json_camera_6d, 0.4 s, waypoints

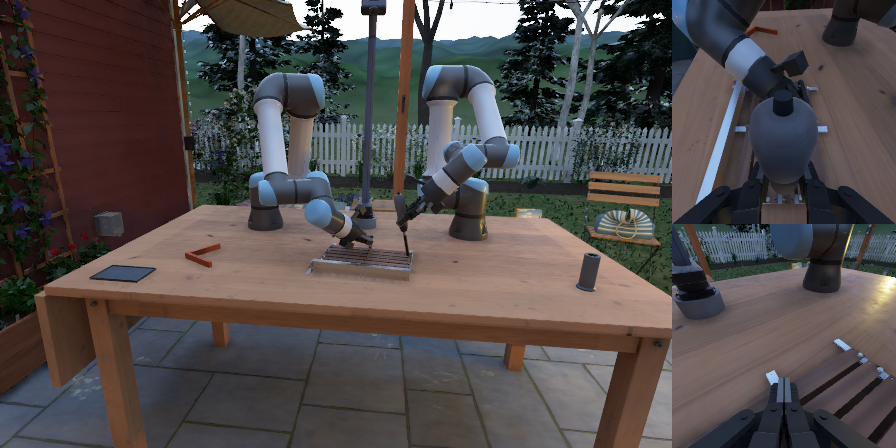R 109 60 1300, 59 33 74, 72 20 -67, 0. L 216 -17 1193, -67 64 36, 24 -27 93, 29. Camera 470, 1 -96 -28
{"right": {"position": [0.109, 0.060, 1.300], "rotation": [0.365, -0.923, 0.124, 0.720, 0.195, -0.665], "gripper": 0.000}, "left": {"position": [0.216, -0.017, 1.193], "rotation": [-0.699, -0.714, -0.027, 0.242, -0.272, 0.931], "gripper": 0.029}}

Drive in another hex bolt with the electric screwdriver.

{"right": {"position": [0.109, 0.062, 1.302], "rotation": [0.370, -0.920, 0.126, 0.721, 0.199, -0.664], "gripper": 0.000}, "left": {"position": [0.216, -0.018, 1.193], "rotation": [-0.698, -0.715, -0.028, 0.242, -0.273, 0.931], "gripper": 0.000}}
